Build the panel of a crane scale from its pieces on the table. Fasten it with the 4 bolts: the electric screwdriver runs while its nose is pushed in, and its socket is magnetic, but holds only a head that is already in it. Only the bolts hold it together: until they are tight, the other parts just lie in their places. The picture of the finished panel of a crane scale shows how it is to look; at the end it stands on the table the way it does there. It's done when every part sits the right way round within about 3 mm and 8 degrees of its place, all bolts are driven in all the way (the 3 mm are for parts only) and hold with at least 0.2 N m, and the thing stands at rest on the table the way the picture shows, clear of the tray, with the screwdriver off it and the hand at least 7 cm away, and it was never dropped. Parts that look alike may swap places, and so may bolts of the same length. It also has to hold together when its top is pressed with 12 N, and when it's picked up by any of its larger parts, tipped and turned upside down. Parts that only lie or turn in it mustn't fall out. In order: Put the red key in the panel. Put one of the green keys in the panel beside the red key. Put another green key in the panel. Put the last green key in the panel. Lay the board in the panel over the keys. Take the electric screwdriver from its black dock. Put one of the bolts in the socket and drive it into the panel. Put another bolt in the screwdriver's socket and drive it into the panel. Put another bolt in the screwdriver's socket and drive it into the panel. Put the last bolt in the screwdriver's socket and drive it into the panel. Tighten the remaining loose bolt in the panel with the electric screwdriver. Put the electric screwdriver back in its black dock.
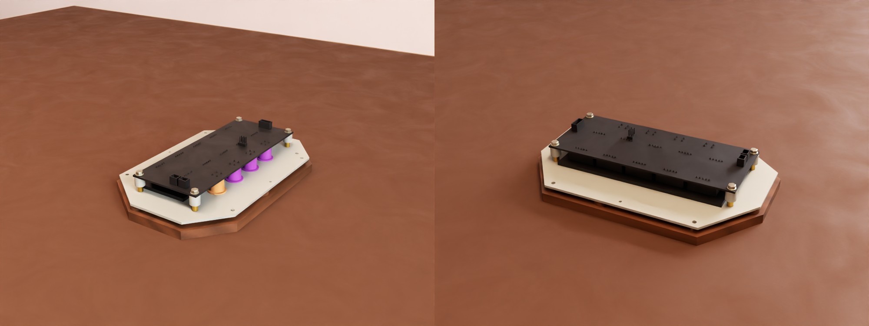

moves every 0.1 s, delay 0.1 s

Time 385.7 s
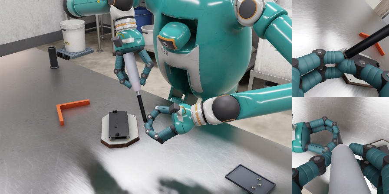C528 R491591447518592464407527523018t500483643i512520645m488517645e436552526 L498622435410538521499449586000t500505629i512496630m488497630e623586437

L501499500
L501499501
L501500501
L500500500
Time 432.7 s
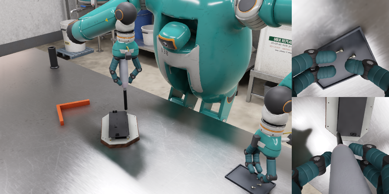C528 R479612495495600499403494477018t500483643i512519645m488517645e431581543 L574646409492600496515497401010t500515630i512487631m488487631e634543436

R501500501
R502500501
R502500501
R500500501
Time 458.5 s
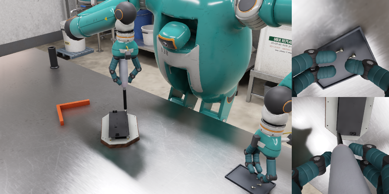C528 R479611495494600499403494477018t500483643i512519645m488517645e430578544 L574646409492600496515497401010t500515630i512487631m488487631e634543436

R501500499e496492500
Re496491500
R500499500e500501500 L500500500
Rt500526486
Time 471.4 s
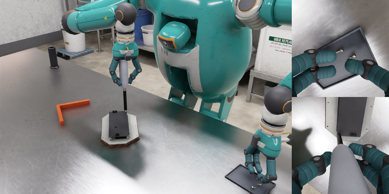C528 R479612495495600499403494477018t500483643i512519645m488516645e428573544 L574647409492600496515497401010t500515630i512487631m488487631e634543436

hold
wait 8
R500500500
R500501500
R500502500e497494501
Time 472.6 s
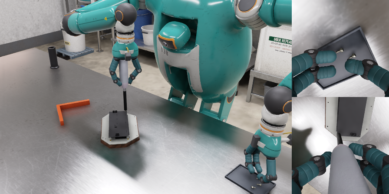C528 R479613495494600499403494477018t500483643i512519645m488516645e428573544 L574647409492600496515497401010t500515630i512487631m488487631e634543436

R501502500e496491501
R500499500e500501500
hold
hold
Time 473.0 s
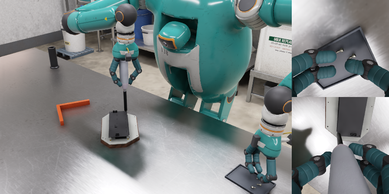C528 R479613495495600499403494477018t500483643i512519645m488516645e428573544 L574647409492600496515497401010t500515630i512487631m488487631e634543436

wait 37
R500501500
R500504500
R500507501
R500507501
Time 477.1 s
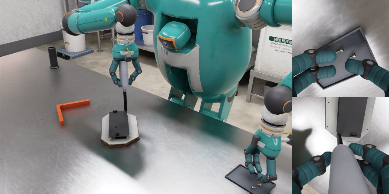C528 R479614495494600498403494477018t500483643i512519645m488517645e428573544 L574647409492600496515497401010t500515630i512487631m488487631e634543436

hold
R500504500
hold
hold
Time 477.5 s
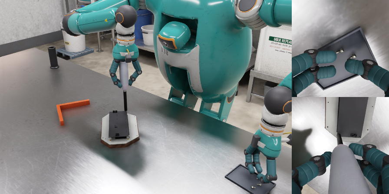C528 R479614495494600498403494477018t500483643i512519645m488517645e428574544 L575647409492600496515497401010t500515630i512487631m488487631e633543436

hold
R500505500
hold
hold
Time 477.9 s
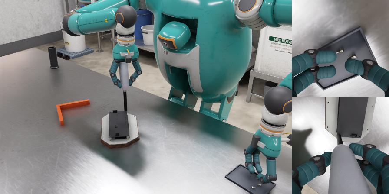C528 R479614495494600498403494477018t500483643i512519645m488517645e428574544 L574647409492600496515497401010t500515630i512487631m488487631e634543436

hold
hold
hold
hold
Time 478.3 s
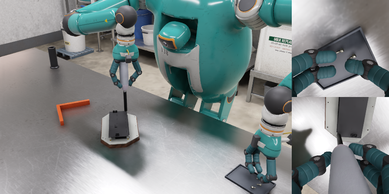C528 R479614495494600498403494477018t500483643i512519645m488517645e428574544 L574647409492600496515497401010t500515630i512487631m488487631e634543436

hold
hold
hold
hold
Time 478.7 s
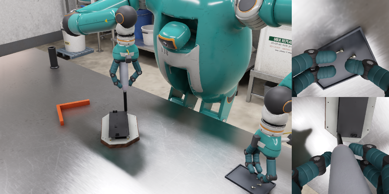C528 R479614495494600498403494477018t500483643i512519645m488516645e428574544 L574647409492600496515497401010t500515630i512487631m488487631e634543436

hold
Re504515503
R500502500
R500500500
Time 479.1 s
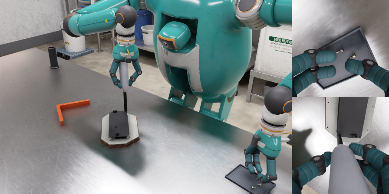C528 R479614495494600498403494477018t500483643i512519645m488516645e428575544 L574647409492600496515497401010t500515630i512487631m488487631e634543436

R498499501499500498500e496496505
R495500501499500496500e492493511
R491501502498500493500e488490519
R488501503498500490500e485489528
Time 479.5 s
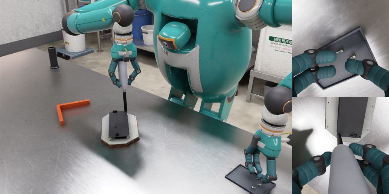C528 R477614495500600497403499477018t500483643i512519645m488516645e425572548 L574646409491600496515497401010t500515630i512487631m488487631e634543436

R485502504498500487500
R483503503497501485500
R483504503497501484500
R483505503497500485500e493505535
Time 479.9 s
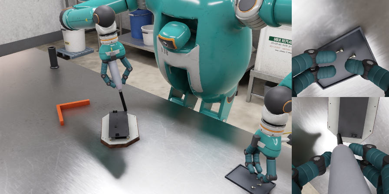C528 R471614497521598493405519477018t500483643i512519645m488516645e421573563 L574646409492600496515497401010t500515630i512487631m488487631e634543436

R484506502497500487500
R487505502497500489500
R492504501498500493500
R495502500499500496500
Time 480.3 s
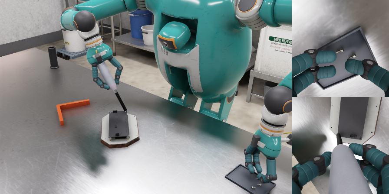C528 R466616498537592489409533476018t500483643i512519645m488516645e420575573 L574646409492600496515497401010t500515630i512487631m488487631e634543436

R498500500
R500497500
R502493499500500503500
R505488499501500505500
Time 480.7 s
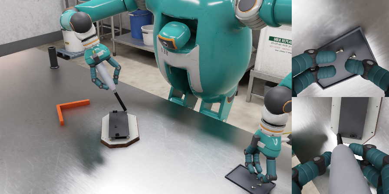C528 R466615498537592489409534476018t500483643i512519645m488517645e419574573 L574646409492600496515497401010t500515630i512487631m488487631e634543436

R510485498502500509500
R514482497503500512500
R517482497503500515500
R518484497503500516500
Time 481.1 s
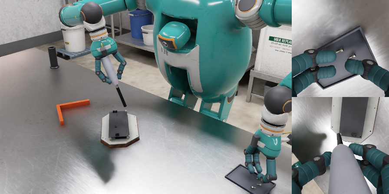C528 R471608497521597493405519477018t500483643i512519645m488516645e420568562 L574646409492600496515497401010t500515630i512487631m488487631e634543436

R518487497503500516500
R517490497503500515500e510480462
R514494498502500512500e509478469
R510496498502500509500
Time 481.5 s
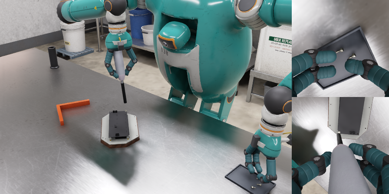C528 R478604495498600497403497477018t500483643i512519645m488516645e423560547 L575647409492600496515497401010t500515630i512487631m488487631e634543436

R506498499501500505500e505489486
R502499499500500502500
hold
R500499500
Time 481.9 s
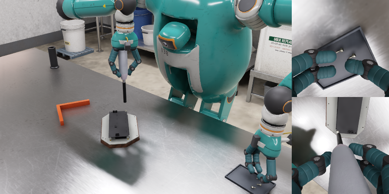C528 R478604495494600498403494477018t500483643i512519645m488516645e425558543 L574646409492600496515497401010t500515630i512487631m488487631e634543436

hold
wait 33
Lt500499500
L501500500500504499500
L501500500499510499500m500501500
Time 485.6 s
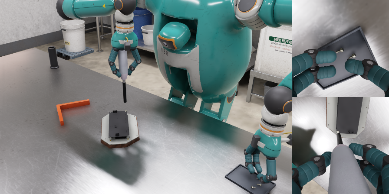C528 R479604495495600498403494477018t500483643i512519645m488516645e425557543 L574647409492600496515497401010t500514630i512487631m488487631e633543436

L501500499499518498500t500497499i500502499m500502499
L502499499498525496500t500494497i500504498m500504498
L502499499498529495500t500492496i500506497m500506497
L502499500498531495500t500493496i500506497m500506497
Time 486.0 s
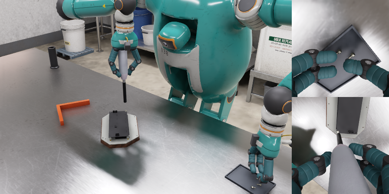C528 R479604495495600498403494477018t500483643i512519645m488516645e425557543 L575646409495600496485495401004t500510628i512489630m488490630e633543436

L503499500498532495500t500495497i500505498m500505498
L503499500499533495500t500497499
L503499500499533495500t500497500i500503500m500503500
L503498499499532495500t500496499i500504499m500504499
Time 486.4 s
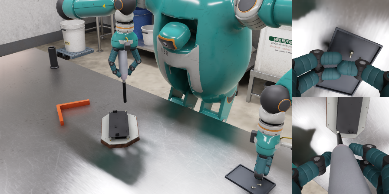C528 R479604495495600498403494477018t500483643i512519645m488516645e425558543 L577646409501600495436496423000t500504625i512494628m488495628e632544435

L503498499500532495500i500504499m500504499
L502499499500532495500t500496498i500505498m500505498
L502499499501532495500t500496498
L501499500501532495500t500495498
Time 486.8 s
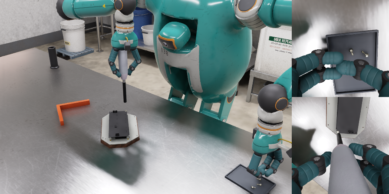C528 R479604495495600498403494477018t500483643i512519645m488516645e425558543 L578645408505600493410501456000t500503626i512496628m488496628e632544435

L502500500501532494500m500504498
L503502500502532494500m500505498
L503502499503532494500i500505498e495500497
L503501499503532494500
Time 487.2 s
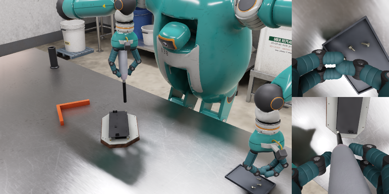C528 R479604495495600498403494477018t500483643i512519645m488516645e425557544 L579646408510599493401511509000t500503626i512496628m488496629e631545434

L502499499503532494500i500505498
L503503501504532494500t500495498
L502500499504532495500
L502500500504532494500
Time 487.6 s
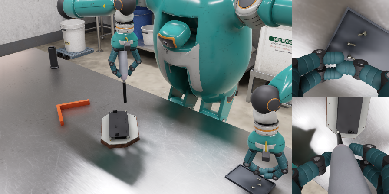C528 R479604495495600498403494477018t500483643i512519645m488516645e425557544 L580646408515599492414517549000t500503627i512496629m488497629e629546433

L502501500504530494500t500494497m500506498
L502501500504528494500i500505497m500506497
L502501499503521496500
L501501499502514497500t500495497i500505498m500505497
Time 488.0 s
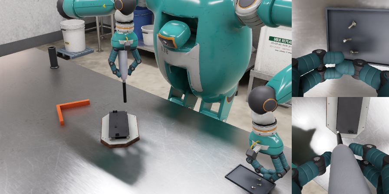C528 R479604495495600498403494477018t500483643i512519645m488516645e425557544 L581646408519598490444519581000t500502627i512496629m488497630e628547432

L501500500501507498500
hold
Lt500496498m500505498
Li500504498m500504498
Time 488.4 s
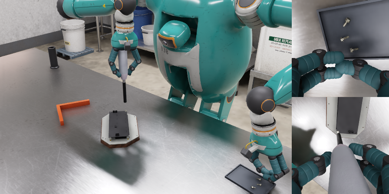C528 R479604495495600498403494477018t500483643i512519645m488516645e425557544 L581646408520597490452519586000t500503628i512496630m488497630e628547432

hold
Lt500497498
hold
hold
Lt500496498
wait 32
L500503500t500497498i500503498m500503498
L499507502t500498499i500503499
L499509503
L499508502i500502499m500503499
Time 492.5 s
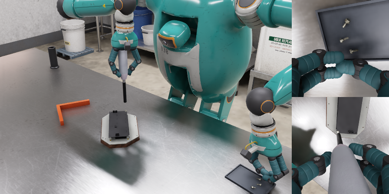C528 R479604495495600498403494477018t500483643i512519645m488516645e425557544 L581648408520597490452519586000t500503628i512496630m488497630e628549432

L498505502t500498499m500502499
L496503502
Rt500526487 L495501502
L494500502
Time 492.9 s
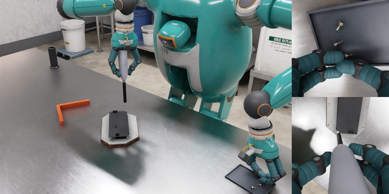C528 R479604495495600498403494477018t500483643i512519645m488516645e425557544 L580650409520597490452519586000t500503628i512496630m488496630e626550431

L494500503t500499499
L495501503
L495501502
L495500502
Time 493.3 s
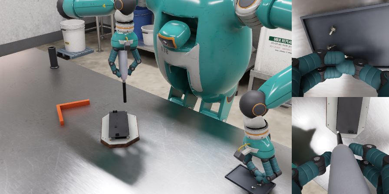C528 R479604495495600498403494477018t500483643i512519645m488516645e425557544 L577650410520597490452519586000t500503628i512497629m488496630e625551430

L495500502
L495501503
L496501503
L496500503
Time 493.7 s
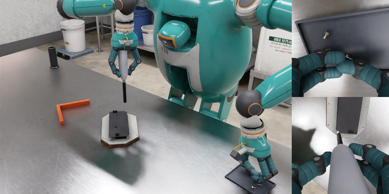C528 R479604495495600498403494477018t500483643i512519645m488516645e425557544 L575651411521597490452519586000t500503628i512497629m488496630e624552430

L495500502
L494500503
L495500503
L495500503
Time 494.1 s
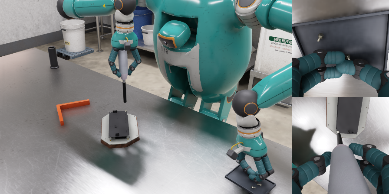C528 R479604495495600498403494477018t500483643i512519645m488516645e425557544 L573651413520597490452519586000t500503628i512498629m488496630e623553429

L495500503
L494500503
L497497501t500499500i500499500m500501499
L501491499t500501501i500499501
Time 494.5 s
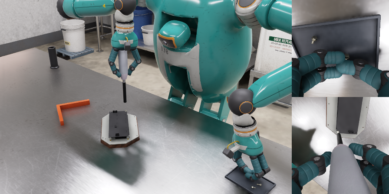C528 R479604495495600498403494477018t500483643i512519645m488516645e425557544 L571650414520597490452519586000t500503628i512498629m488496630e622554429

L502485499t500510501i500490501m500492500
L501483500t500516502i500485501m500486500
L500488500t500514502
L500495499t500508500
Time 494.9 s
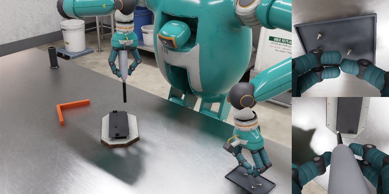C528 R479604495495600498403494477018t500483643i512519645m488516645e425557544 L571644413520597490452519586010t500514630i512487630m488488630e624550430

hold
hold
hold
hold
Rt500526486
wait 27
L499499501501498501500t500499500
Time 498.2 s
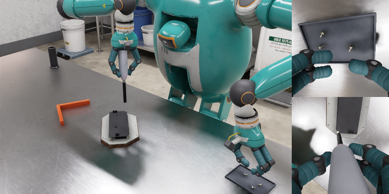C528 R479604495495600498403494477018t500483643i512519645m488516645e425557544 L571644413520597490452519586020t500519629i512482631m488482631e624550430

L498499501502494502500t500497499i500502499m500502499
L498500502502488502500t500494497i500505498m500505498
L498502503504480503500t500491496i500507497m500507497
L497504504505474504500t500492496i500507497m500507497e499499498
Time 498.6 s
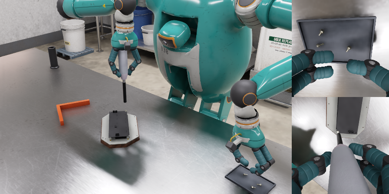C528 R479604495495600498403494477018t500483643i512519645m488516645e425557544 L570644414517598499433513573008t500512626i512487628m488487628e624550430

L497505503505473504500t500494498i500505498m500505498
L497505503505476503500t500496499i500504499m500504499
L497501501503482502500t500497500i500503500m500503500
L499504502503490501500t500506505i500496504m500496504
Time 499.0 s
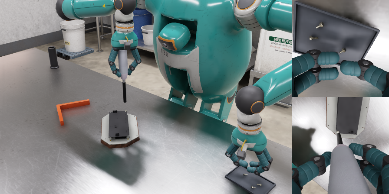C528 R479604495495600498403494477018t500483643i512519645m488516645e424558543 L569646416513599509414507551000t500508625i512491627m488491627e624551429

L500502501
L500500500500499500500
hold
Lt500501500i500499500m500499500
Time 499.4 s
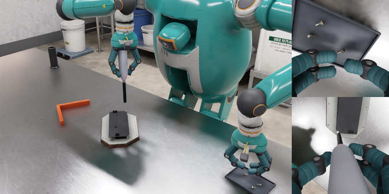C528 R479604495495600498403494477018t500483643i512519645m488516645e424558543 L569646416512599510412506548011t500514629i512487631m488486631e624551429

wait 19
L500501500t500499500i500501500
L501504500500497500500t500497499i500502499m500502499
L501507500500494500500t500495498i500504498m500504498
L501508500500495500500t500494496i500505497m500506497
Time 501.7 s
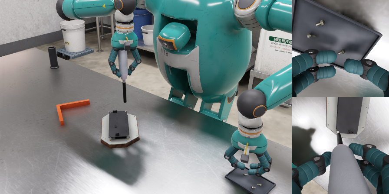C528 R479604495495600498403494477018t500483643i512519645m488516645e424558543 L569648416512599511410506543005t500511628i512489630m488489630e624552429

L500508500t500501501i500500501m500500501
hold
hold
L500500500t500502501
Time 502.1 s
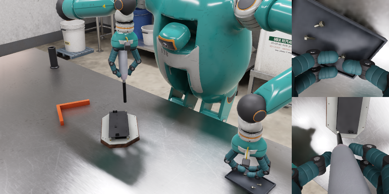C528 R479604495495600498403494477018t500483643i512519645m488516645e424558543 L569650416511599511410506542007t500513629i512489631m488488631e623553429

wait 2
Rm500482493
L500501500
L500502500
L500503500
hold
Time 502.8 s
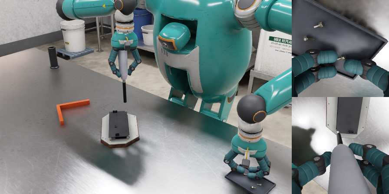C528 R479604495495600498403494477018t500483643i512519645m488516645e424558543 L569651416511599511410506542008t500513629i512489631m488488631e623554429

L500501500
Li500499500
hold
L500501500
hold
Li500499501
Le502506502
hold
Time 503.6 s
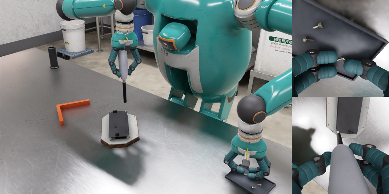C528 R478604495495600498403494477018t500483643i512519645m488516645e425558543 L569651416511599511410506542008t500513629i512488630m488488631e623554429

hold
Lt500495500i500505500m500505500
L500498500
L500499500m500505500
